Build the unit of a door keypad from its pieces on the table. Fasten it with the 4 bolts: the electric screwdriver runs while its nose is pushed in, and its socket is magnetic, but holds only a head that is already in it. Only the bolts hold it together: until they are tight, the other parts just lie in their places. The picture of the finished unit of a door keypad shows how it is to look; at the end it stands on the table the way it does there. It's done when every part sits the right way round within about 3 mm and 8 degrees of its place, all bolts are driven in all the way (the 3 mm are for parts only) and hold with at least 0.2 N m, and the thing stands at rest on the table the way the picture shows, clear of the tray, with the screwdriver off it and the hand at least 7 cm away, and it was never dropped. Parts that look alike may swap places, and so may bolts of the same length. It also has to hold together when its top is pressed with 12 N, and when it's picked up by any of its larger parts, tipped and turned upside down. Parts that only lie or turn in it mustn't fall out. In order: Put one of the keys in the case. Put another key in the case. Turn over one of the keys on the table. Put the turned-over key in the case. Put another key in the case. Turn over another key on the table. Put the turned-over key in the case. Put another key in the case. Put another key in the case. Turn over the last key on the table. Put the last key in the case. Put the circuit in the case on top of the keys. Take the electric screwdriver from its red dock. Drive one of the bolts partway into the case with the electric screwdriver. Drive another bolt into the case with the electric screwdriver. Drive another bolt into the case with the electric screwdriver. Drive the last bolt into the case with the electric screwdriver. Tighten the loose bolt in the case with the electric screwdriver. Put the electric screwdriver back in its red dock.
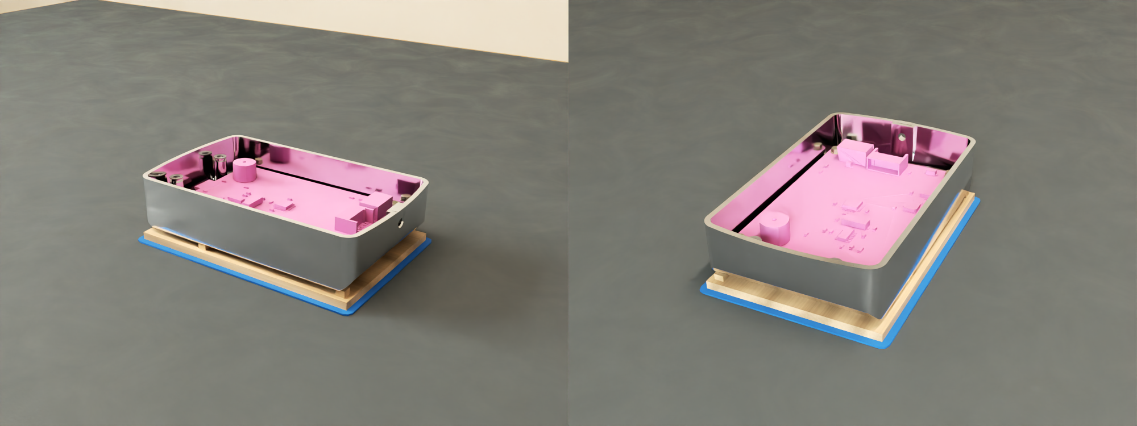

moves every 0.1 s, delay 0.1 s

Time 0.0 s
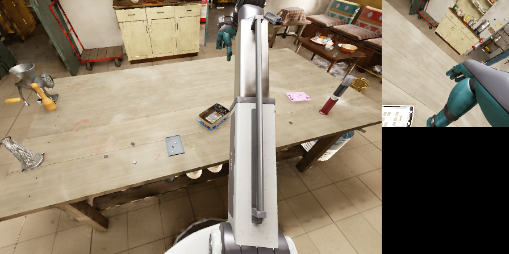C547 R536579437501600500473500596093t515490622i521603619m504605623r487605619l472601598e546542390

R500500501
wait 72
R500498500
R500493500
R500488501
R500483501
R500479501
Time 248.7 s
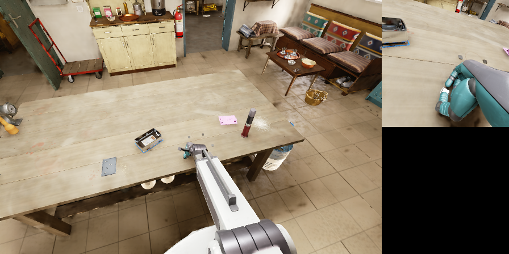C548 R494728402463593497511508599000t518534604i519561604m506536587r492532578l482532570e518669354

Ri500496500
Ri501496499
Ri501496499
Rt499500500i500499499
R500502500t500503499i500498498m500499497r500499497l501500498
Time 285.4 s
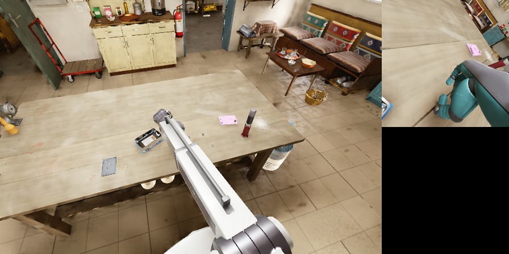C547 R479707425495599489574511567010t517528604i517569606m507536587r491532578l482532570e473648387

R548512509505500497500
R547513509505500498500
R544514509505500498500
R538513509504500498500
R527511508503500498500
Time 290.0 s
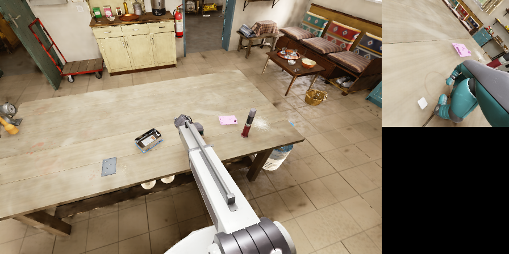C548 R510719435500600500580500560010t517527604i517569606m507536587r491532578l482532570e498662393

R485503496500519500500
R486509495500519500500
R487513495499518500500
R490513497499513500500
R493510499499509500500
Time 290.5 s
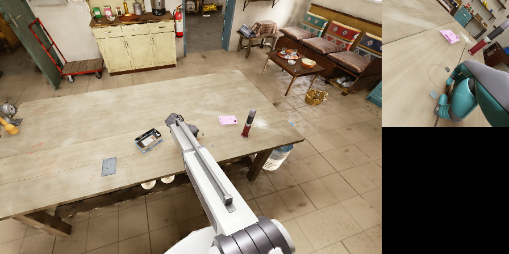C548 R502723432501600501596499527010t517527604i517569606m507536587r491532578l482532570e485666399

R497505500
hold
R500500500500500500500
hold
R501500501
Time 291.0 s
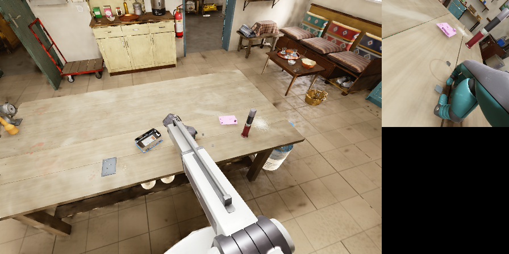C548 R500724432501600500598499522010t517528604i517569606m507536587r491532578l482532570e483667400

hold
hold
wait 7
R500501501
R500504504
R499507506
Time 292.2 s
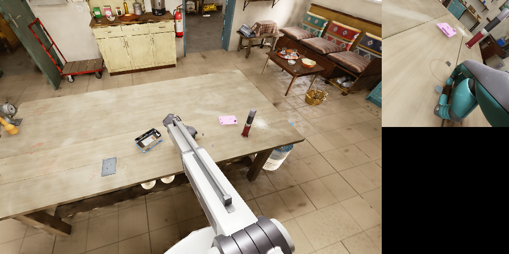C548 R500725432501600500598499522010t517528604i517569606m507536587r491532578l482532570e483667400

R500508506
R500508504
R500506502
R500504501
R500503501i500499500
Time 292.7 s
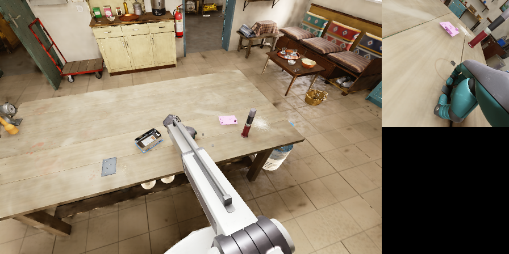C548 R500728434501600500598499522010t517528604i517569605m507536587r491532578l482532570e483670402

Ri500499500
R500503500
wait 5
Ri500500501
Rt500502500i500499501
Rt500505500i500496500
hold
Ri501496500
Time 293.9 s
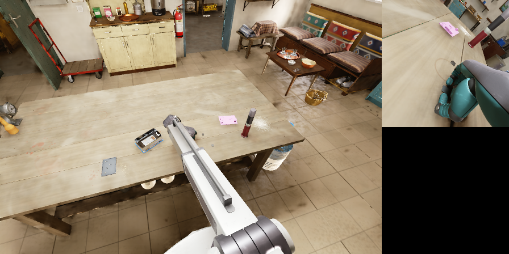C548 R500728435501600501598499522005t517531604i518566605m507536587r491532578l482532570e483670402

Rt500502500i501496500
Ri501496500
R500502501t500502500i500496500
Rt500502500i500496500
R500503501i499500500
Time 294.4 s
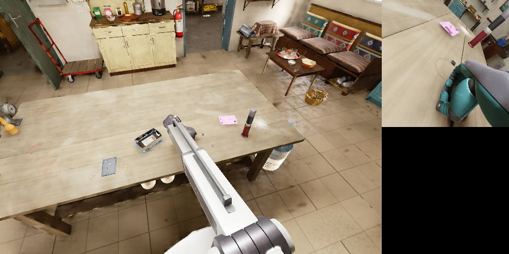C548 R500728435501600500598499522000t517534604i519560604m507536587r491532578l482532570e483671402

R500503500t500500499i500499499m500500499r500499498l501500500
Rt501501499i501498499m500498496r500499496l501499497
Rt501502499i501497499l501499496
Ri500497500m500498496r500499496l501499496
R500503501m500498496r500499496l501499496
Rt500502500m500498496r500499496l501500496
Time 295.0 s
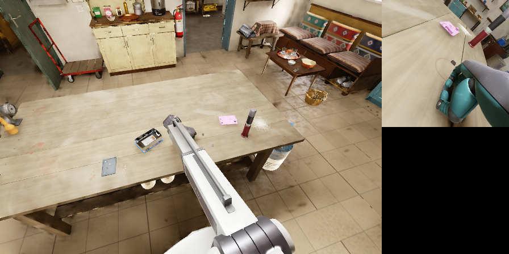C548 R500729435501600501598499522000t518535603i519560603m507534582r491530574l483531565e483671402

Rm500499496r500499496
Rm500499497r500499496l501500498
Rm500500497r500499496
Rm500500497
Rr500500497
hold
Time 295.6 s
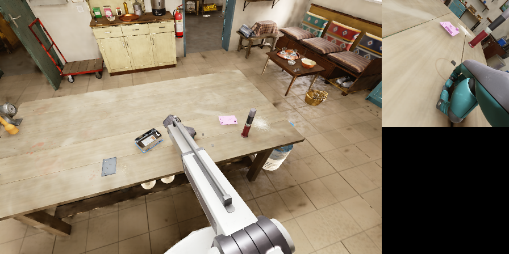C548 R500729435501600501598499522000t518536603i519560603m507533576r492529569l483531561e483671403

hold
hold
hold
hold
Rt499501499
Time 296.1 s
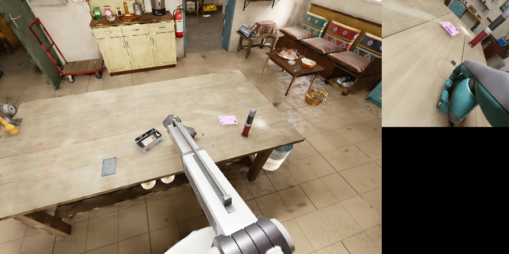C548 R500729435501600501598499522000t518536603i519560603m507533575r492529568l483531560e483671403

hold
hold
hold
hold
hold
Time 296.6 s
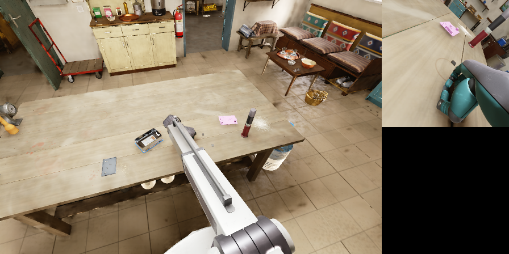C548 R500729435501600501598499522000t517536603i519560603m507533575r492529568l483531560e483671403

hold
hold
hold
hold
hold
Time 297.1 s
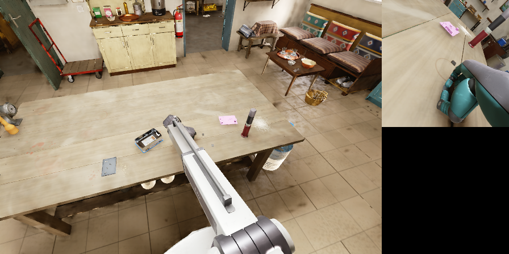C548 R500729435501600501598499522000t517536603i519560603m507533575r492529568l483531560e483671403

hold
hold
hold
hold
hold
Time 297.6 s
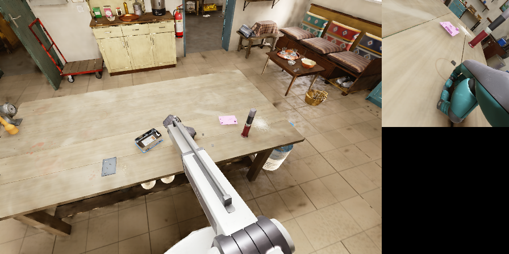C548 R500729435501600501598499522000t517536603i519560603m507533575r492529568l483531560e483671403

hold
hold
hold
hold
hold
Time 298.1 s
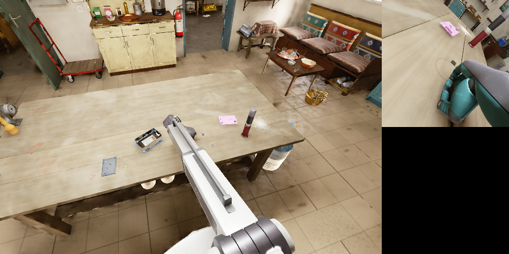C548 R500729435501600501598499522000t517536603i519560603m507533575r492529568l483531560e483671403

hold
hold
hold
hold
hold
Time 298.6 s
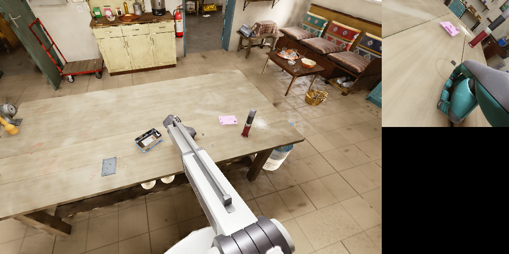C548 R500729435501600501598499522000t517536603i519560603m507533575r492529568l483531560e483671403

hold
hold
hold
R500503500
R500502500
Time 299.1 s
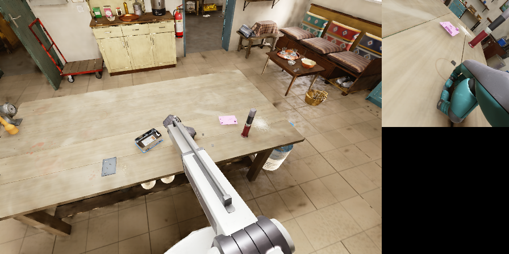C548 R500729435501600501598499522000t517536603i519560603m507533575r492529568l483531560e483671403

R501501500
R501500500
hold
R500500500i500497499
hold
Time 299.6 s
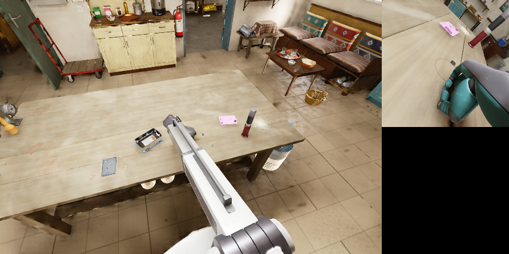C548 R500728435501600500598499522000t517536603i519560604m507533575r492529568l483531560e483670402

R500500500t501502500i501496498
R501499500
R500497500t501503499
R497491500500499500500
R492484499500498500500
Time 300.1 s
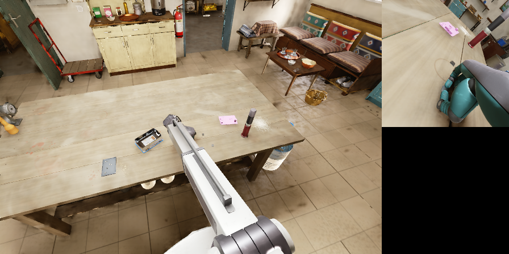C548 R500727434501600500598499522000t518536604i519558603m507533575r492529568l483531560e483669402

R481478498500496500500
R469474498500494500500
R459474497500492500500
R455476496500491500500
R452480495499490501500
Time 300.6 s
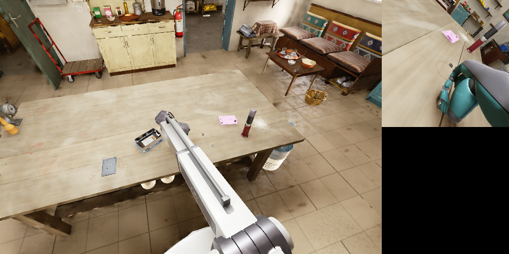C548 R485715433501600501595499532000t518536604i519558603m507533575r492529568l483531560e469658398

R450483494499490501500
R448488494500490500500
R448492493500490500500
R449496493500490501500
R449500493500489501500
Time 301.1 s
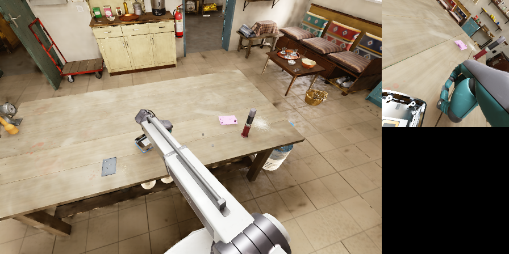C547 R456703425501600500588499548000t518536604i519558603m507533575r492529568l483531560e445648387

R449506494500489501500
R449511494500490501500
R455518495499491501500
R464524496499492500500
R477526498500495501500
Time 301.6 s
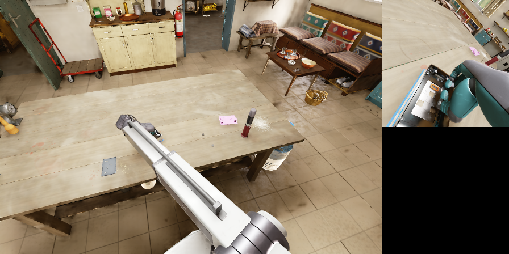C547 R432708422501600500578499562000t518536604i519558603m507533575r492529568l483531560e429652383

R488524499
R496517500500499501500
R500511500
hold
hold
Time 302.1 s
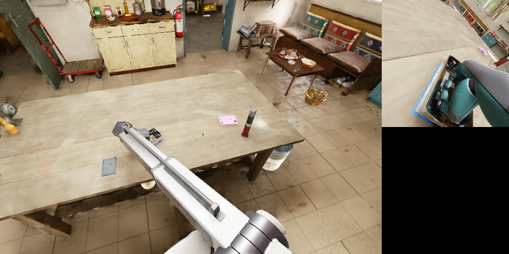C547 R425719421501600500575500566000t518536604i519558603m507533575r492529568l483531560e424662382

hold
R500500501
hold
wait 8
R501501501
R502503501
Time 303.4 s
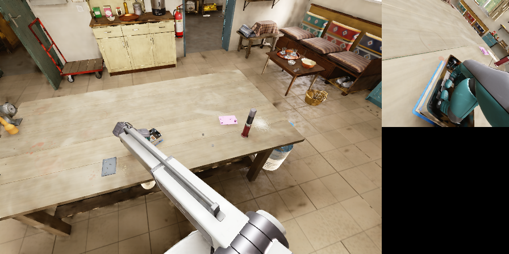C547 R425719421500600500575500566000t518536604i519558603m507533575r492529568l483531560e424662382

R502505502
R501505502
hold
R501502501
hold
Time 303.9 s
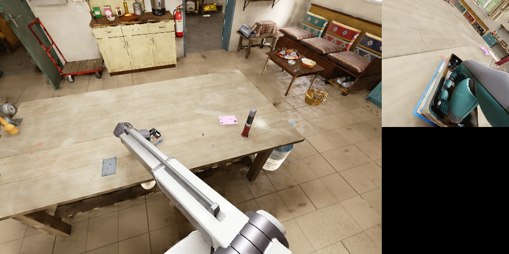C547 R425721422500600500575500566000t518536604i519558603m507533575r492529568l483531560e424663383

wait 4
Ri500497499
Rt500501500i500499500m500501503r500501502l500500502
Rt499498500i499503501r500501503l500501505
Rt499496501i499505501m499503510
Rt500496502r500501503l500500506
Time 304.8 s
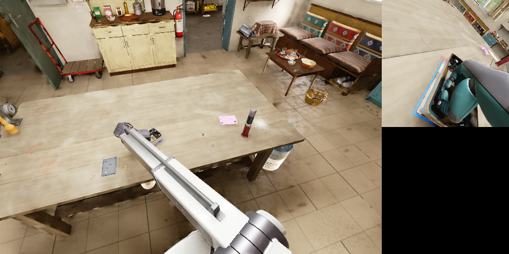C547 R425721422500600500575500566000t517535604i519559603m507533578r492530571l483531563e424664383

Rt500497501i499505502m499503507r500501503l500500505
Rt500497500r499501503l500500504
R500501500i499503502r499501503
R500500500l500501502
R500498500l500501502
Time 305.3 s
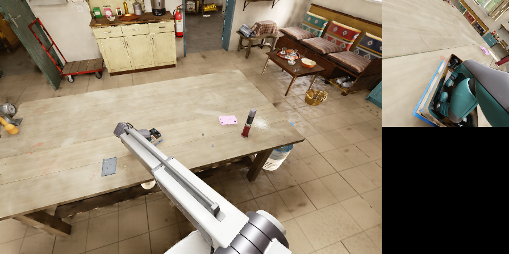C547 R425720422500600500575500566002t517532604i518563604m506536586r491531576l482531568e424663383

R502494500t500499500i499504502r500500501
R505485500
R509477500t500498500i500502500l500501501
R515472499t500498500
R520474499t500497500i500501499
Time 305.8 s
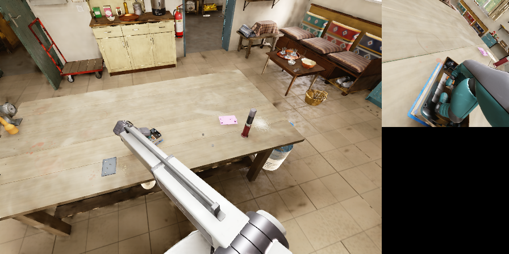C547 R427713421500600500575500566006t518530604i518567606m506537587r491532579l482532570e427656382

R520480500
R515488500
R508495500
hold
hold
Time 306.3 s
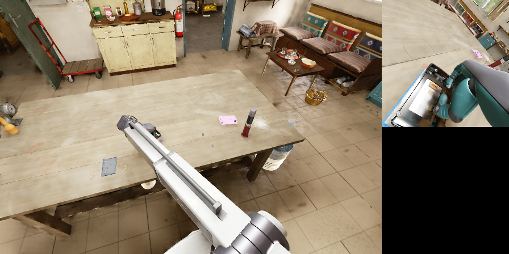C547 R434706421500600500575500566009t518528604i518567605m506537587r491532579l482532570e433650381

hold
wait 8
R507501500500501500500
R516502500500502500500
R529503498500503500500
R540503497500504500500
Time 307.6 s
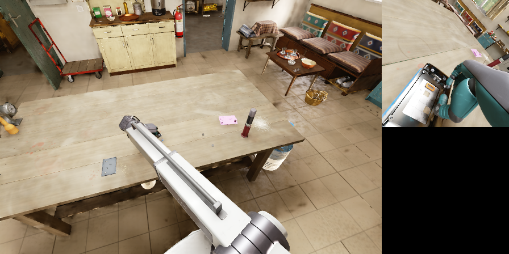C547 R441707420500600500577500564009t518528604i518567605m506537587r491532579l482532570e438651381

R547504496500504500500
R550505496500505500500
R551505497500505500500
R552505497500505500500
R553505496499505499500
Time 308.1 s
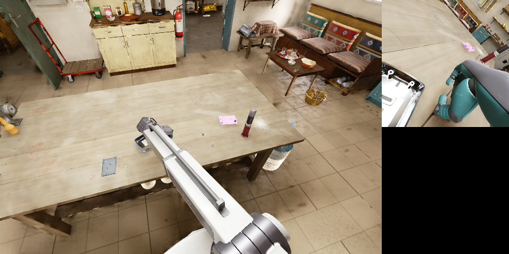C547 R464709419500600500581500558009t518528604i518567605m506537587r491532579l482532570e455652379

R553506495499506499500
R552505496500506499500
R551504496500505500500
R551504496500505500500
R552505495500505499500
